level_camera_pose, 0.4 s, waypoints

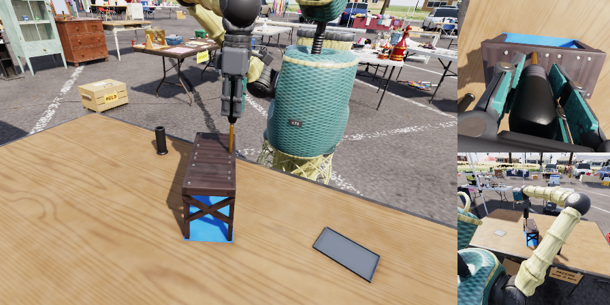R 23 238 610, -1 100 0, -22 0 -98, 33. Base. Camera 564, 3 53 85, 100 -5 0
R506560403499600500478500402033 B500500500

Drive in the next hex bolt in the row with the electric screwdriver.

R506561403500600500478500402023
